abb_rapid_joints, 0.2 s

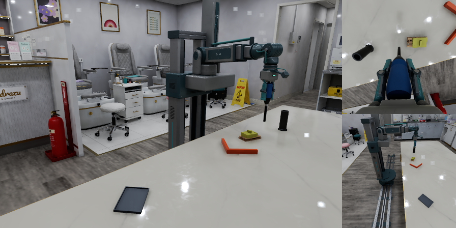R joints 16 94 31 32 0 -94 3, 552 -142 206, 0 1 -100, -32 -95 -1, 36. Torso joints 671. Base. Camera 1037 -1267 425, -70 66 -27, 69 73 0
MoveAbsJ [16.0,93.7,31.3,31.6,0.3,-93.7,2.8], vmax, fine, tool0;
g_MoveTo 36.0;
Set_torso [670.8];
Set_base [0.0,0.0,0.0];

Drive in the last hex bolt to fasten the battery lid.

MoveAbsJ [20.3,91.7,33.1,33.4,0.1,-91.7,-1.5], vmax, fine, tool0;
g_MoveTo 19.7;
